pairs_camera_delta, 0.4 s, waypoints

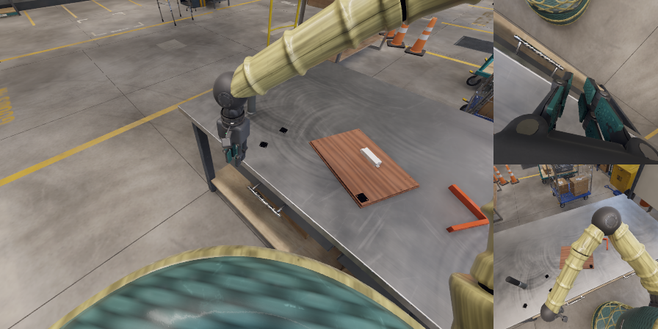R -36 -27 657, 0 64 76, -88 -36 31, 22. Camera 564, 0 -64 -77

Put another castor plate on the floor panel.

position x=+35 y=-1 z=+0 rotation rx=+0.0 ry=+2.3 rz=+2.9
